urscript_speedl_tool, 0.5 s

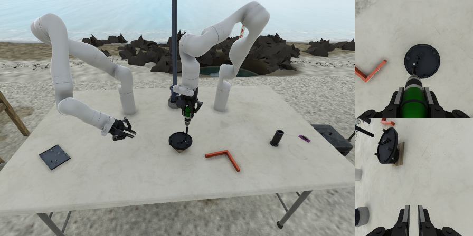R -232 633 658, 66 71 24, -50 66 -56, 12. L 61 491 658, 1 100 0, -87 1 49, 30. Camera 741, 1 62 78, 100 -2 0

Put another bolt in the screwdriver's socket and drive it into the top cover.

speedl(in_tool([-0.100, 0.126, -0.130, -0.40, 0.01, 1.22]), a=5) # right
rq_move(219) # right
speedl(in_tool([0.000, 0.000, 0.000, 0.00, 0.00, 0.00]), a=5) # left
rq_move(255) # left
